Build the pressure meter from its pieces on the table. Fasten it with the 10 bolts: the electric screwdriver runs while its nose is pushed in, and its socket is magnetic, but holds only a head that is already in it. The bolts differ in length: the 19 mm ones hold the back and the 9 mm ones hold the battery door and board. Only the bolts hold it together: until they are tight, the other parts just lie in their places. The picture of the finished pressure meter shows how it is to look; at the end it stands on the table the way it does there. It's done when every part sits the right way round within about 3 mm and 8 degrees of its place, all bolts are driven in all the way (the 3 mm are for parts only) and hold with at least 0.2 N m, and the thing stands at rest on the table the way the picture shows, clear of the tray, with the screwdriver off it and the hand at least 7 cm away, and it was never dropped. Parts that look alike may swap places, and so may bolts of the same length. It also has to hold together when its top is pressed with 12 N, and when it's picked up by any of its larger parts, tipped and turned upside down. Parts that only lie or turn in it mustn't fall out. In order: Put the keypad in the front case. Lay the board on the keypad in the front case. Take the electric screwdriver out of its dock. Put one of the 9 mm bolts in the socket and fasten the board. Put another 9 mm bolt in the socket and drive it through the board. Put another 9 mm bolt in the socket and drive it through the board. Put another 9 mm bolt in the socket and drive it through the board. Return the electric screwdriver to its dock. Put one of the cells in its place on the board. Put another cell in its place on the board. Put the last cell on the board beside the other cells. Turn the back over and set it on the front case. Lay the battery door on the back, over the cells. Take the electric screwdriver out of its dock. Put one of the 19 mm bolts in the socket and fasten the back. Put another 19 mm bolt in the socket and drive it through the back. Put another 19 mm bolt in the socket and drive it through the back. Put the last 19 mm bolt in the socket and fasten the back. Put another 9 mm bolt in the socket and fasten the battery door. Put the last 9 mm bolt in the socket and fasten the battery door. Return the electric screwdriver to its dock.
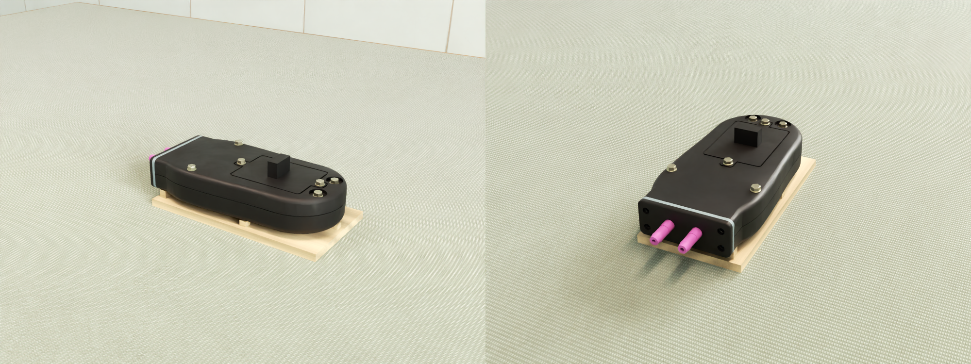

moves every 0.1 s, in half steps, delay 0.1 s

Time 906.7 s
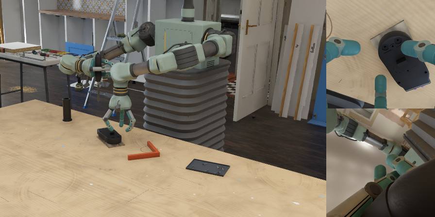C517 R446602721593500462538500593023t500526636i513512654m488506654e405613812 L458655676499600500412499453059t500538639i532481639m467481639e522574657

Ri507497502m499494500
Ri504496501m498494500
Ri503495500m498494500
Rm498494500
Rt500514487i501494500
Rm500493499
Ri501494500m500493499
Ri499493500m501492499
Rt500513487i497492499m502492499
